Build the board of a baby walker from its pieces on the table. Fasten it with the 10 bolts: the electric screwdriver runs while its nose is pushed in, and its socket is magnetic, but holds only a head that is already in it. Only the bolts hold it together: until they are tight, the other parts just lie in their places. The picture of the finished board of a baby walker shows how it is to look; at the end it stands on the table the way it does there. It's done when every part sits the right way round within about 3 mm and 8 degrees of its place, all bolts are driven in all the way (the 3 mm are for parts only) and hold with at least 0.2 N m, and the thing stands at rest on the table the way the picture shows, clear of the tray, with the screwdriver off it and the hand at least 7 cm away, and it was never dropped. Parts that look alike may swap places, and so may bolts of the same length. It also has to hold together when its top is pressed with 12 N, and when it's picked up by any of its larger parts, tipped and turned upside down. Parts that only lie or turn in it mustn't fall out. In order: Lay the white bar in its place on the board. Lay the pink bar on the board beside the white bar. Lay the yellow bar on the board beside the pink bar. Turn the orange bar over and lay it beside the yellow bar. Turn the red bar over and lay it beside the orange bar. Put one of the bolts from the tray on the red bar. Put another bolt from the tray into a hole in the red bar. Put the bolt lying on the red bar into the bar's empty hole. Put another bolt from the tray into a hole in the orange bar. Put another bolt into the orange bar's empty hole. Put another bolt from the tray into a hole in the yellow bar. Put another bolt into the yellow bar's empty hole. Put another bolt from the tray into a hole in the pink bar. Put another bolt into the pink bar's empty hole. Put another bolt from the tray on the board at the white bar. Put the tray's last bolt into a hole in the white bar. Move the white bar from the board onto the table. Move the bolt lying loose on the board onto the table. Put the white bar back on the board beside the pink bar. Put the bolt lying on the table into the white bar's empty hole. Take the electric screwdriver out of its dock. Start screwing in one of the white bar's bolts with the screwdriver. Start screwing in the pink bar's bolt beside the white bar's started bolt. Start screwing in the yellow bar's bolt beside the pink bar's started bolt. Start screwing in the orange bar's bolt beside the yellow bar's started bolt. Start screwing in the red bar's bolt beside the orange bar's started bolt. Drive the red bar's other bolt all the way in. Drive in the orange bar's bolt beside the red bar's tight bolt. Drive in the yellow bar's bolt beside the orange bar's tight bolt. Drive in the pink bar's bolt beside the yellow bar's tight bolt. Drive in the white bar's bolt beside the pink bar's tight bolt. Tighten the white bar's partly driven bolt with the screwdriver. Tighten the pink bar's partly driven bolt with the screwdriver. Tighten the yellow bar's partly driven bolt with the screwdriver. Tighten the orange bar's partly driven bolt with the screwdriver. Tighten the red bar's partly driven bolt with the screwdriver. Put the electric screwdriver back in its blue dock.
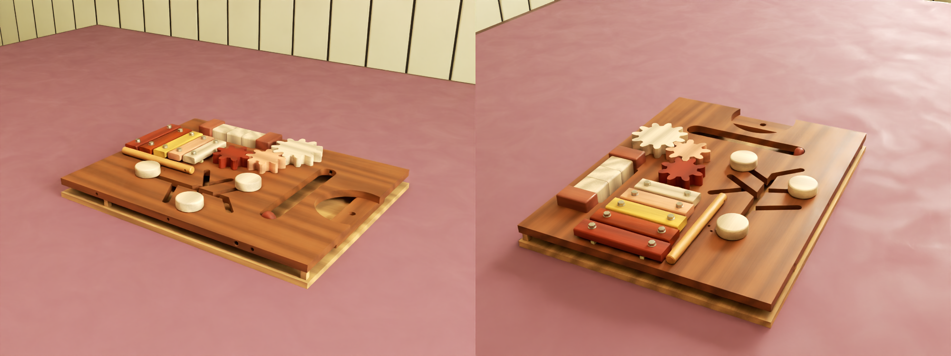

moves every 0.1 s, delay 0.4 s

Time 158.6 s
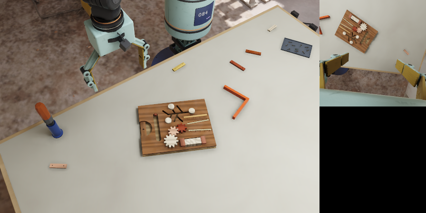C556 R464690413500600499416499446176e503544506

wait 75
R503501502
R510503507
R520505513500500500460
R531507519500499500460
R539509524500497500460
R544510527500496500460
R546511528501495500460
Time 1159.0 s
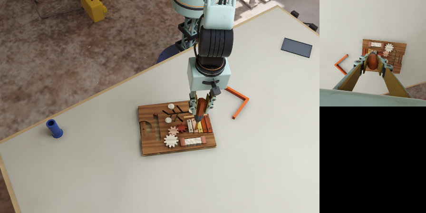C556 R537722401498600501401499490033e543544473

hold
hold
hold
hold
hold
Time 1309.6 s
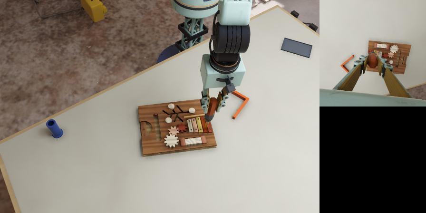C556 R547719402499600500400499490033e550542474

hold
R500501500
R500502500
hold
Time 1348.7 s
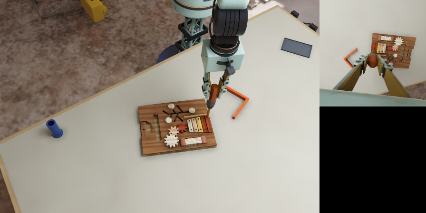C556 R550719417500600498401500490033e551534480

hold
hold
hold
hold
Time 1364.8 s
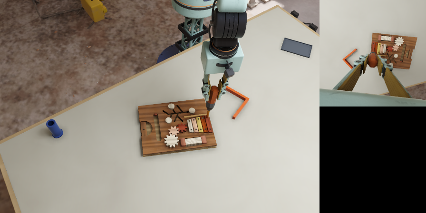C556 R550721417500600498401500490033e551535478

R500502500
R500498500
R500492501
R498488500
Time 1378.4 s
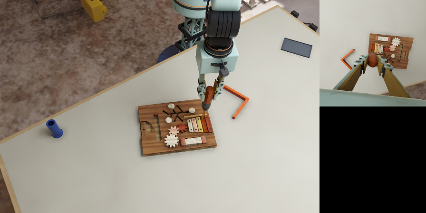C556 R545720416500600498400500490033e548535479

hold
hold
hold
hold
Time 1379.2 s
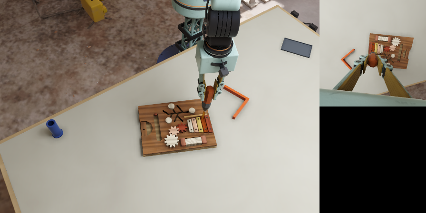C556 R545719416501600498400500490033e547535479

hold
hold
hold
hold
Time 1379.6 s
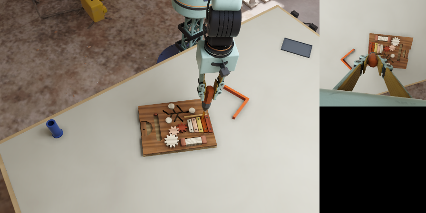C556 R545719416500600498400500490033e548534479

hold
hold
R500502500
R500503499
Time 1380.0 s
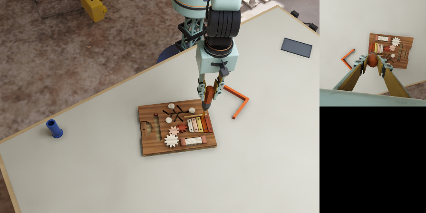C556 R545719416500600498400500490033e548534479

R499504500
hold
hold
R500502500
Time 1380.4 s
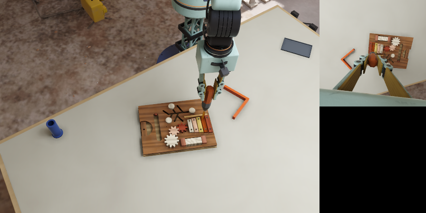C556 R545719416501600498401500490033e548534479

hold
R499504500
R500503500
R501502500
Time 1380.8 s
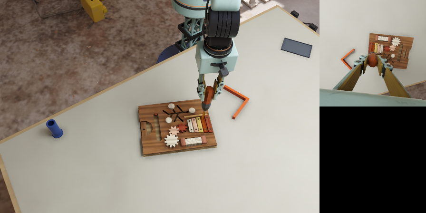C556 R545720416500600498400500490033e547535479

R500502500
hold
R499505500
R499502500
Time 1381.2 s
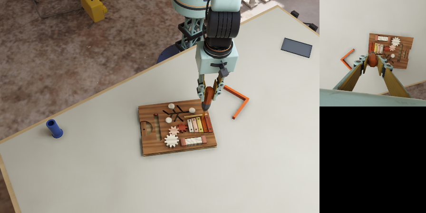C556 R545720416500600498400500490033e548535479

R500502501
R502504501
R501504501
R500502500
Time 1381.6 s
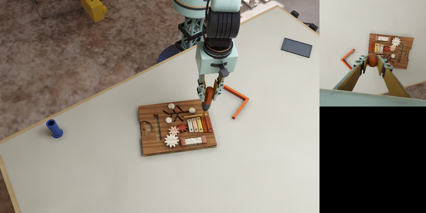C556 R545720416500600498400500490033e547535479

hold
R500503501
R500504500
hold
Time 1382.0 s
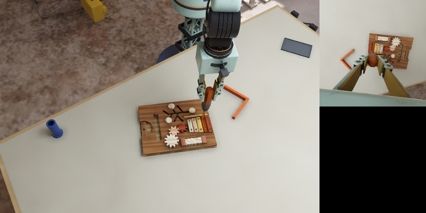C556 R545720416500600497400500490033e548535479

R499502501
R500502501
R500503501
hold
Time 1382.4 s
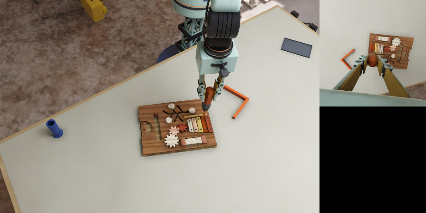C556 R545720416501600498401500490033e547535479

hold
R500503501
hold
hold
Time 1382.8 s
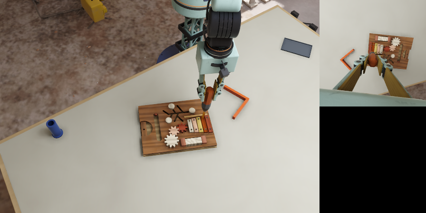C556 R545721416500600497400500490033e548535479

R500504500
R499503500
hold
R500503501
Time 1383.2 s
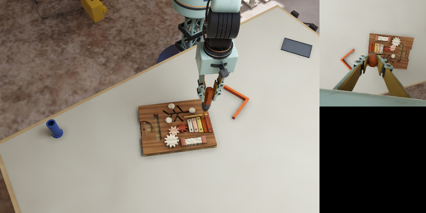C556 R545721416500600498400500490032e548535478

hold
hold
hold
hold
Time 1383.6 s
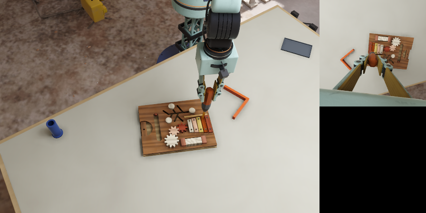C556 R545721416500600498400500490033e548536478

hold
hold
hold
R500504501
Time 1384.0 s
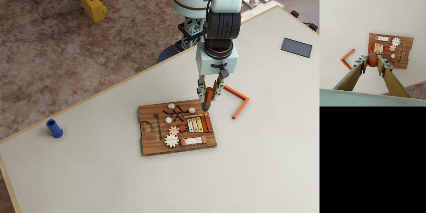C556 R545721416500600498400500490033e548536478

hold
hold
hold
hold
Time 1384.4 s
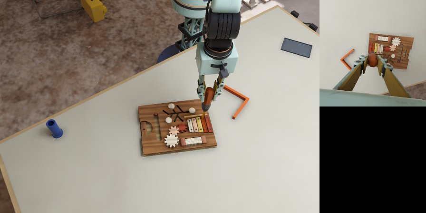C556 R545721416500600498400500490033e548536478

hold
hold
hold
hold
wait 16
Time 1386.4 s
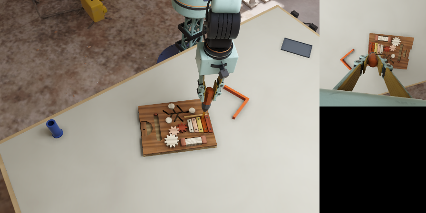C556 R545721416500600498400500490033e548536478

hold
hold
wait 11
R500499501
R500493501
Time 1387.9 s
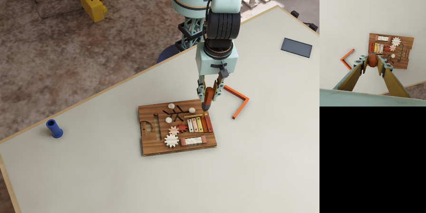C556 R545721416500600498400500490033e548536478

R497489500
R493488499
R490490497501500500500
R490495496
R492500497
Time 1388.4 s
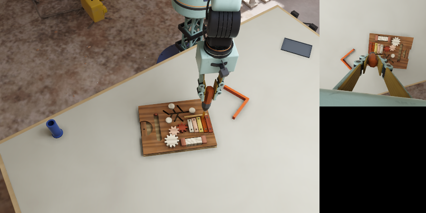C556 R545720416500600498400500490033e548535479

R495501499
R497501500
hold
R500499500
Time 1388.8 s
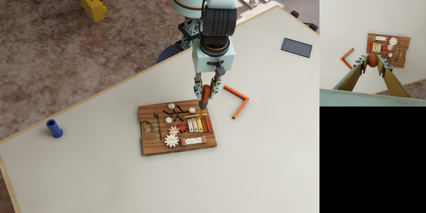C556 R542717415500600499400500490033e545533480

hold
hold
hold
hold
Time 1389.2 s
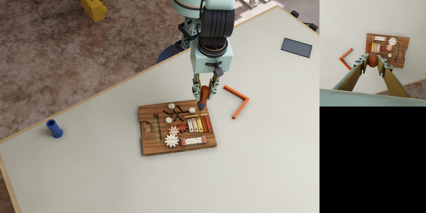C556 R540718415500600498400500490033e545534480

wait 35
R500499500
R500500499
hold
R500500500
R500500500
R500501500
R500501500
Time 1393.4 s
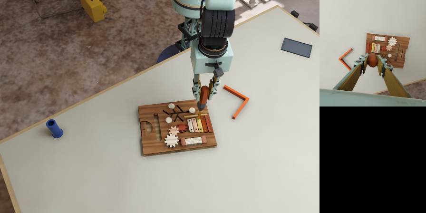C556 R540718415500600499400500490033e545534480

R500501500500499500500
R500500500500492500500
R500500500500485500500
R500500500500481499500
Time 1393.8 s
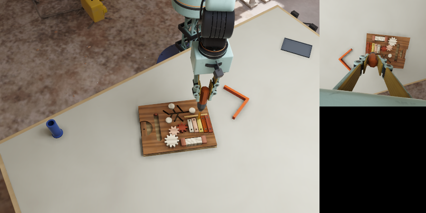C556 R540718414500600499400500490033e545535479

R500499500500481499500
R500499500500481499500
R500499500500482500500
R500498500500489500500
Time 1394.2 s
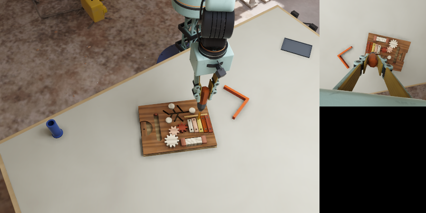C556 R541718415500600499403500476033e545535479

R500498500500497500500
R500499500500507500500
R500500500500515500500
R500501500500519500500
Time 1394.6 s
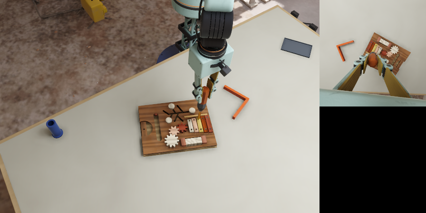C556 R541718415501600499413500451033e544535479

R500501500500519501500
R500501500500519501500
R500500500500518501500
R500500500499512500500
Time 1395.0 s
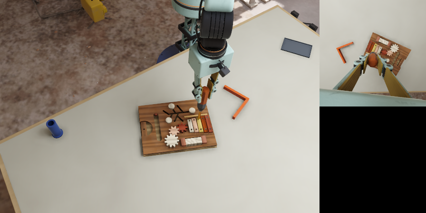C556 R541718415501600499407500463033e544535479

R500499500
R500499500500500500500
hold
hold
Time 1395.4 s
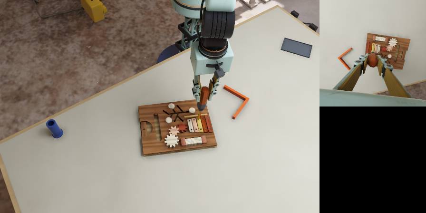C556 R541718414500600499401500486033e545535479

hold
hold
hold
hold
